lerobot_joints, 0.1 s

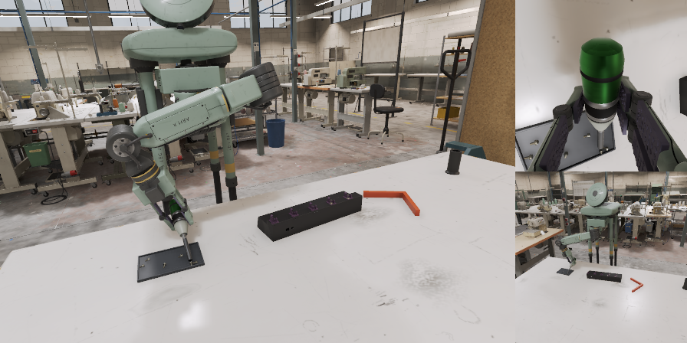R joints -25 110 98 120 71 95 98, 555 -144 62, -9 38 -92, 17 92 36, 37. Torso joints 605. Base. Camera 1264 -204 429, -87 36 -34, 40 92 -6
{"j1.pos": -25.1, "j2.pos": 110.1, "j3.pos": 98.1, "j4.pos": 119.7, "j5.pos": 70.5, "j6.pos": 95.5, "j7.pos": 98.3, "grip.pos": 31, "t1.pos": 605.0, "forward.pos": 0.0, "left.pos": 0.0, "turn_left.pos": 0.0}

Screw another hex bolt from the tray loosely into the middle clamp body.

{"j1.pos": -25.1, "j2.pos": 109.9, "j3.pos": 98.2, "j4.pos": 119.0, "j5.pos": 70.4, "j6.pos": 95.7, "j7.pos": 99.1, "grip.pos": 17, "t1.pos": 605.0, "forward.pos": 0.0, "left.pos": -0.1, "turn_left.pos": 0.0}
